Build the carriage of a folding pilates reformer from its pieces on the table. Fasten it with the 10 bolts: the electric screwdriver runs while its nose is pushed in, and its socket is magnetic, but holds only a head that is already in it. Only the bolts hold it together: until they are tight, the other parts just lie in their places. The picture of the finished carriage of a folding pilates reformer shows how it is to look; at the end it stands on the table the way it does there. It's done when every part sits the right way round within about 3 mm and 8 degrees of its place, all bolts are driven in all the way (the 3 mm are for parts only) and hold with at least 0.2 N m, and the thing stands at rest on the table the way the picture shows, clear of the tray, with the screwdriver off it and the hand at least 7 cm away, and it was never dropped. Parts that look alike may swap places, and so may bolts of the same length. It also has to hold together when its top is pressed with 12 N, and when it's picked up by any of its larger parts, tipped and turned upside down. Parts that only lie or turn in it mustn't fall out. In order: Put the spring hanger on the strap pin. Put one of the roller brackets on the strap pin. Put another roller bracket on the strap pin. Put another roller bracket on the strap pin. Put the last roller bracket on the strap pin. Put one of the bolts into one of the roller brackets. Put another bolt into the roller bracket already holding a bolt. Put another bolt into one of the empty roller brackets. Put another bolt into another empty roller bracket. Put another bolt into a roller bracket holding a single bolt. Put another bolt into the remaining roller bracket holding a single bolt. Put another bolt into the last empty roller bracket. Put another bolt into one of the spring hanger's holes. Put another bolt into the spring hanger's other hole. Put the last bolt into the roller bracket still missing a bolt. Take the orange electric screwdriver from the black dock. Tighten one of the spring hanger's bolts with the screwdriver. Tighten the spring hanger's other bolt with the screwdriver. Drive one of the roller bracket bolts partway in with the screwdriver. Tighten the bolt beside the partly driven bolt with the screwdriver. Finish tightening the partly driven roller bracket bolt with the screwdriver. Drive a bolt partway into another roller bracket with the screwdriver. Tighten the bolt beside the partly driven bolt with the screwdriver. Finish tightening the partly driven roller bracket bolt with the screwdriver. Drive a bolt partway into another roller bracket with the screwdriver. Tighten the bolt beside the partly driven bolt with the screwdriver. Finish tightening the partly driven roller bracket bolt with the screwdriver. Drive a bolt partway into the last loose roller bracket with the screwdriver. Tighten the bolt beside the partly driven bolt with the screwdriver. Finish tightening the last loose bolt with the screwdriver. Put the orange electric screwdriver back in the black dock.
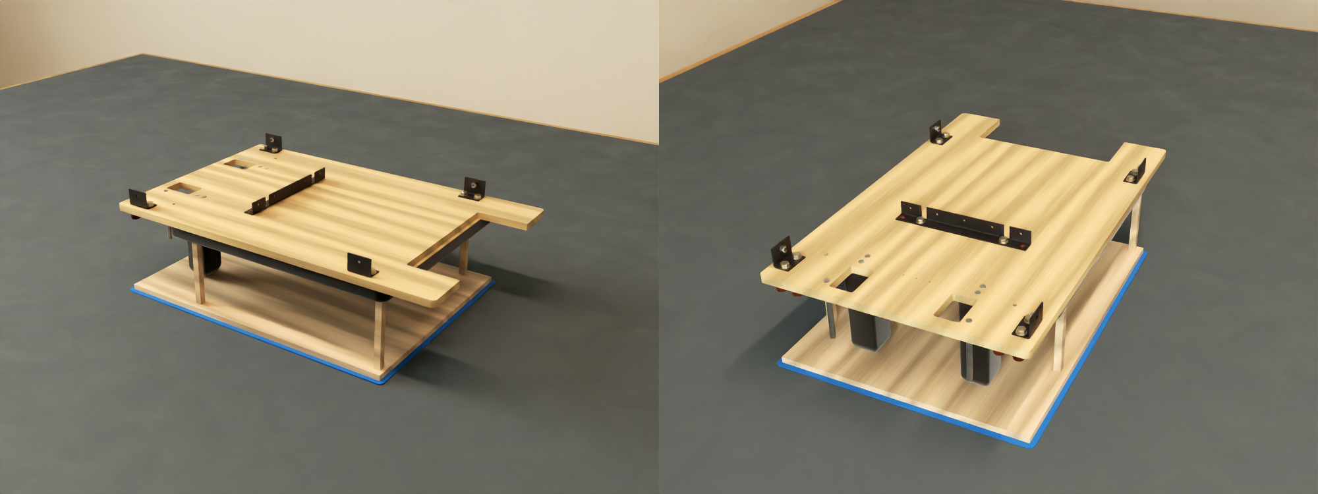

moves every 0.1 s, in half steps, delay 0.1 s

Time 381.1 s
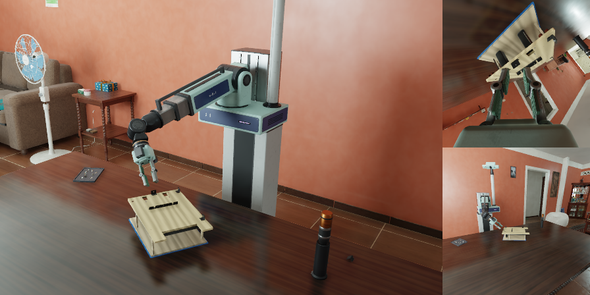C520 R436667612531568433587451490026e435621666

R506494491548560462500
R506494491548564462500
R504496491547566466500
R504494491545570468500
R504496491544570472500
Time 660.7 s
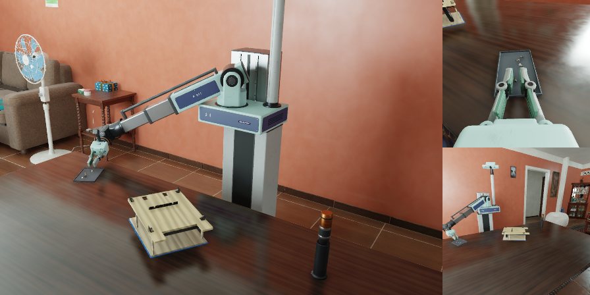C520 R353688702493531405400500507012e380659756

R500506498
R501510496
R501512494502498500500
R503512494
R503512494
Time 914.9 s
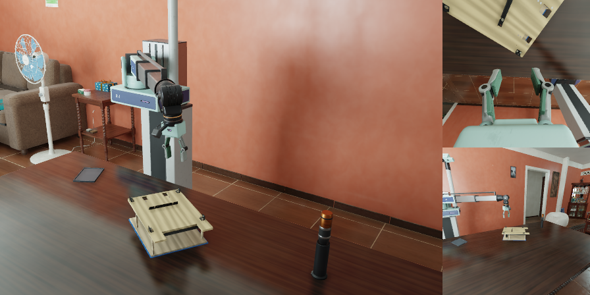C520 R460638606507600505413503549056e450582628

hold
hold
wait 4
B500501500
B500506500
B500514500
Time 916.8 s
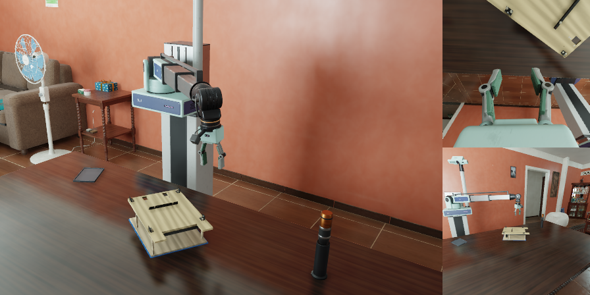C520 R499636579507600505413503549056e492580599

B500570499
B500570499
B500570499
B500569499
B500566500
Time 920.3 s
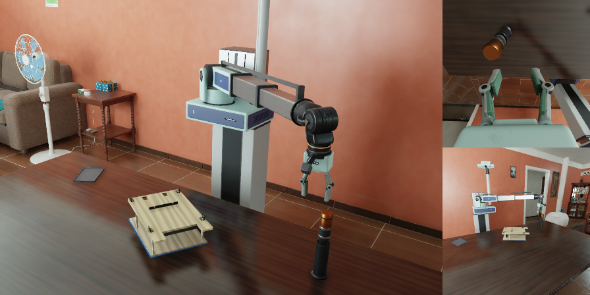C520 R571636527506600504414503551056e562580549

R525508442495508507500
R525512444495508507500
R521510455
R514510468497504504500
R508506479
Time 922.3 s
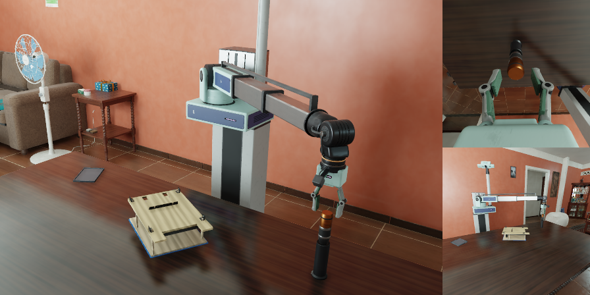C520 R576644516501600500417501556056e569589540

R502580500
R500574500
R500560500
R500544498
R500530500
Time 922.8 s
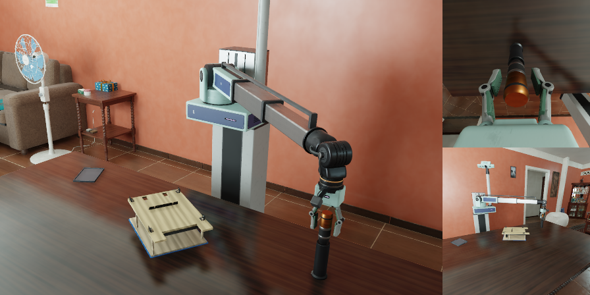C520 R576659516501600500417501556056e569601540

R500520500
hold
R500502500500500500460
R500500500500500500460
R500500500500500500460
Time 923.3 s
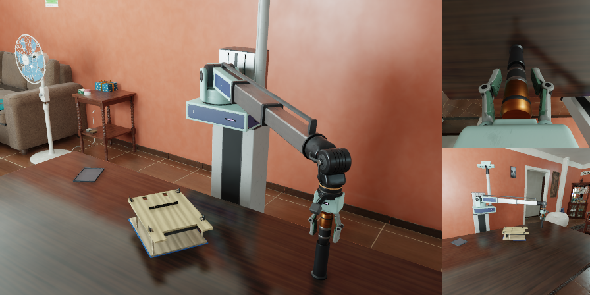C520 R576662516501600500417501556051e569603540

R500500500500500500461
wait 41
R500496500
R500488500
R500470500
R500446500
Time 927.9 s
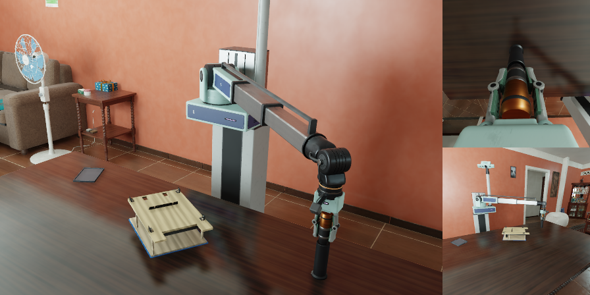C520 R576661516501600500417501556034e569602540

R498418500
R498396500
R498380502
R497372504502502500500
R488378508502506500500
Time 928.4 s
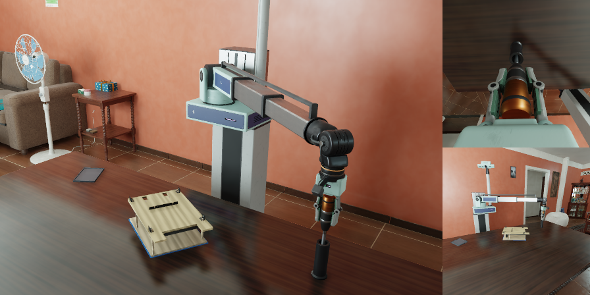C520 R576643516501600500417501556034e569584540

R475390516500512500500
R452412529500520500500
R431434544500528502500
R408456556500536502500
R394476565500540502500
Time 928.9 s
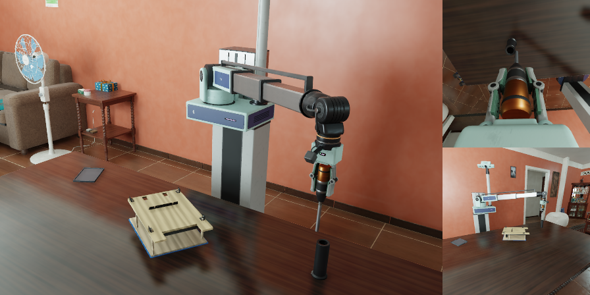C520 R568625521501600500424500565034e560569546

R387488572500540502500
R386496576500540502500
R383498578500540502500
R383500578500540502500
R377498578500540502500
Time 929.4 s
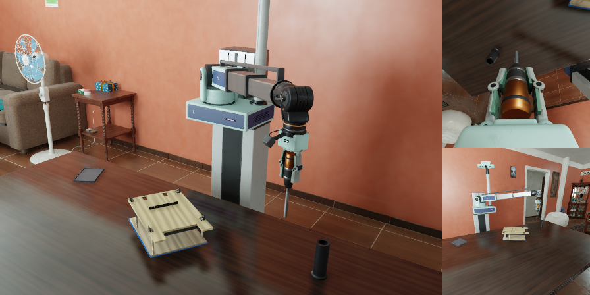C520 R545623535500600500445500584034e539568561

R375498578500540502500
R376500576500540502500
R378502575500538502500
R382506573500538502500
R382508573500538502500
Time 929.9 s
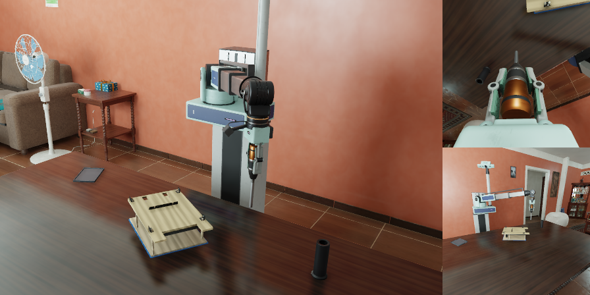C520 R520623550499600499470500595034e517569576

R384508574500538502500
R385506572500538502500
R385506572500538502500
R382508573500538502500
R382510575498538502500
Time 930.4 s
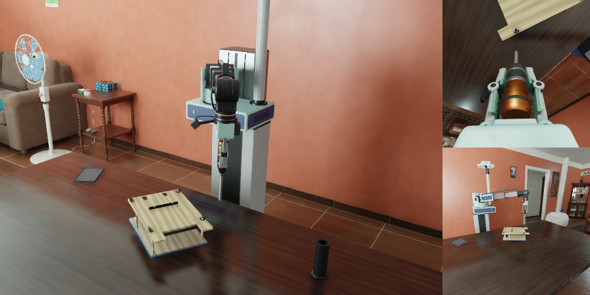C520 R497625564498600499497501600034e497571590

R382510577498538502500
R382514575498540502500
R386516574500540502500
R396520566500538502500
R410520556500536502500
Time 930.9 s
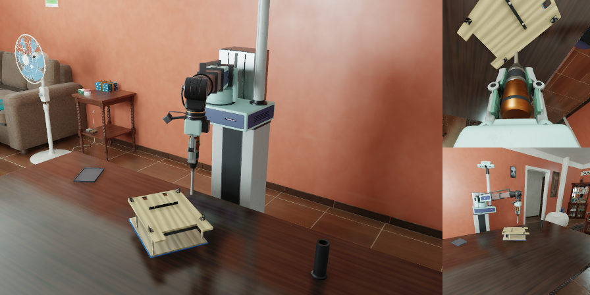C520 R473628578497600499524502597034e477574604

R433518540500528502500
R454514526500520502500
R475508514500512502500
R488502508
hold
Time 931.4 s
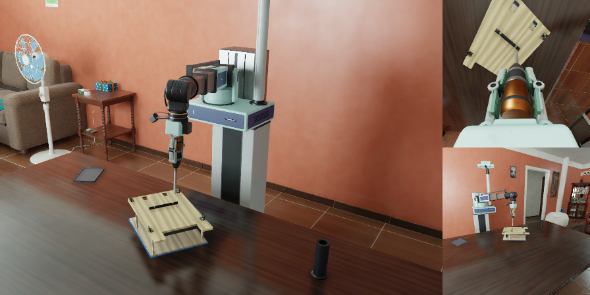C520 R462631585496600499539503592034e469577609

hold
R500498500
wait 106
R498504502498500500500
R495514503
R493526505496500499500
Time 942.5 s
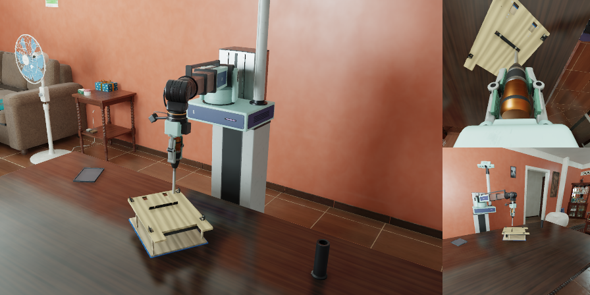C520 R461632585495600499540503592034e469577609

R491536506496500499500
R493536505
R493530503
R496522501
R498514502
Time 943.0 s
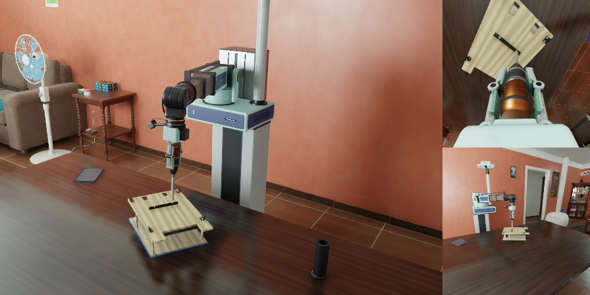C520 R460638586496600497540505592034e468583611

R498508502
hold
R500500500
hold
hold
hold
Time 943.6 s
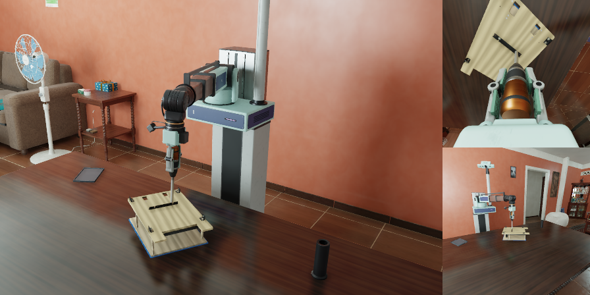C520 R459640586496600497540505592034e468584612

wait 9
R502498500498500500500
R504498503498500502500
R504500503
R504500503
hold
hold
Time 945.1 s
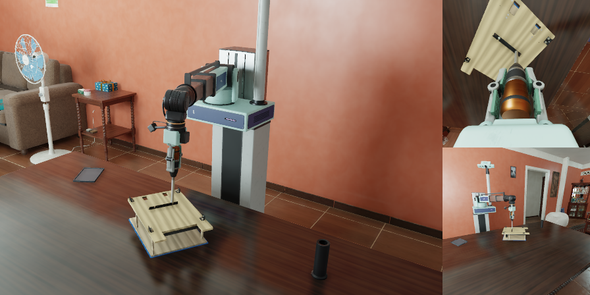C520 R460640586495600496540506592034e468585612

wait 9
R500500500
R500502500
R500504500
R500504500
R500504500
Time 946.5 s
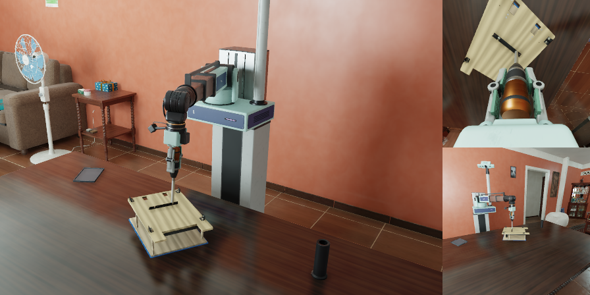C520 R460641586495600496540506592034e469585612

R500504502
R500506502
R500508500
R500508500
hold
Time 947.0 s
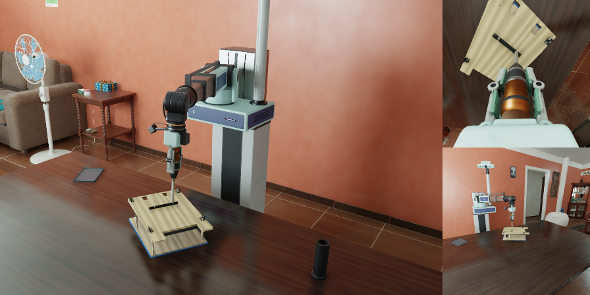C520 R460642586495600495540506592034e469586613

hold
R498506500
hold
hold
R500506500
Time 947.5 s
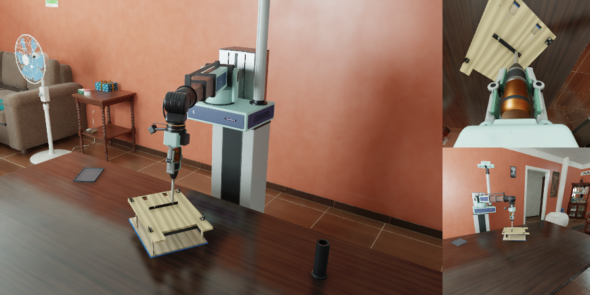C520 R460642586495600495540506592034e468586613

R500508500
hold
hold
hold
hold
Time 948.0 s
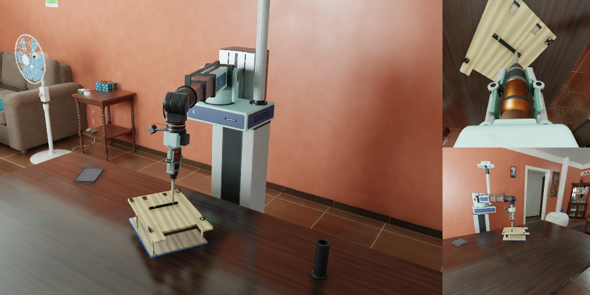C520 R460642586495600495540506592034e468586612

R500508500
hold
hold
hold
R500508500
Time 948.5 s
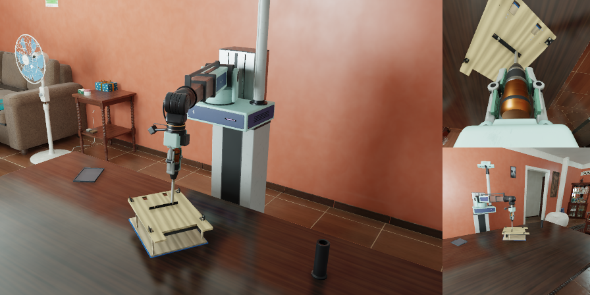C520 R460642586495600495540506592034e468586612

hold
hold
R500508500
hold
hold
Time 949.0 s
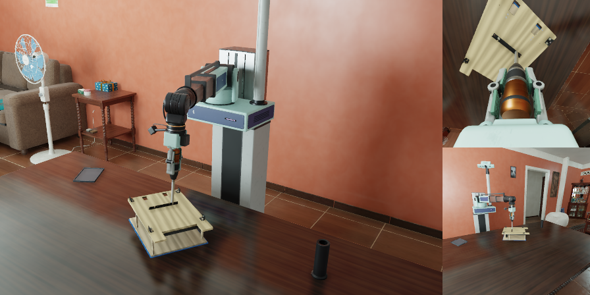C520 R460643586495600495540506592034e468587613

R500508500
hold
R500510500
hold
hold
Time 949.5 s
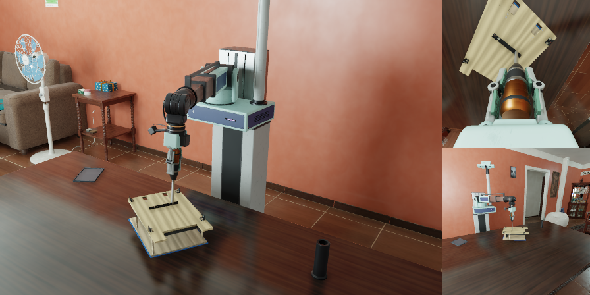C520 R460643586495600495540506592034e469587612

hold
hold
hold
hold
hold
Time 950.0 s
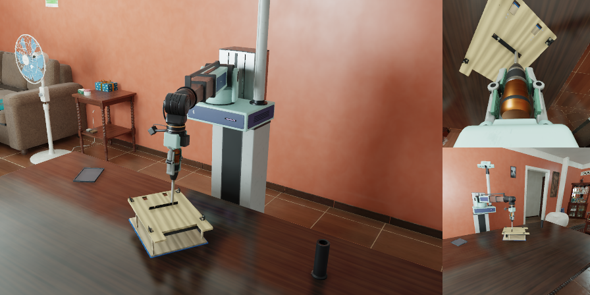C520 R460643586495600495540506592034e469587612

R500504500
R500500500
R500496500
hold
R500498502
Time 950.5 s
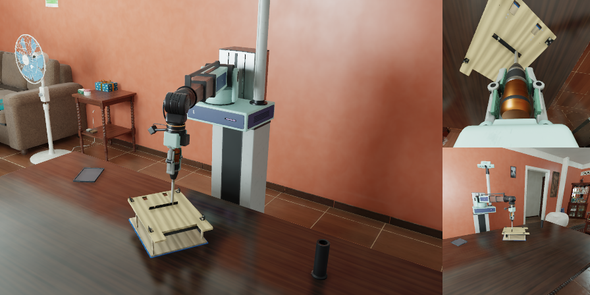C520 R460642586495600495540506592034e468586612

hold
hold
hold
R500502500
hold
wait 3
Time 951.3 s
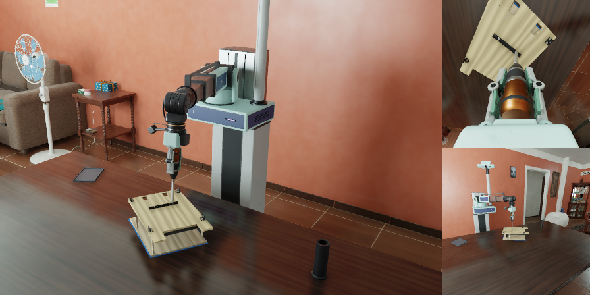C520 R460642586495600495540506592034e468586613

hold
hold
hold
hold
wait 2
R500500500
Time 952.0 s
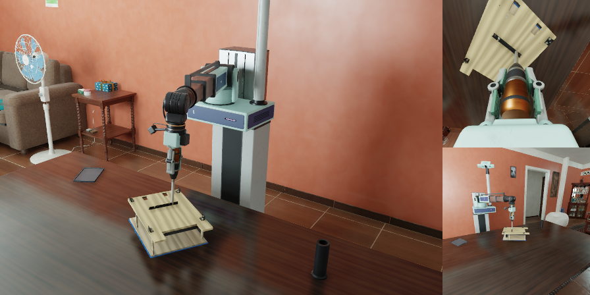C520 R460642586495600495540506592034e468586613

R500498500
R500494500
R498484500
R494474499500500498500
R485462495
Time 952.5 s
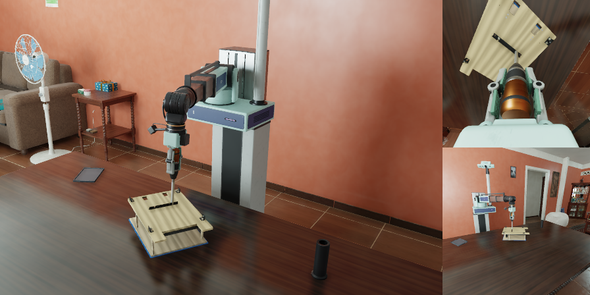C520 R460642586495600496540506592034e468586613

R469460490499500496500
R448460482499500496500
R433462475497500493500
R428470472497500493500
R434478473497500493500
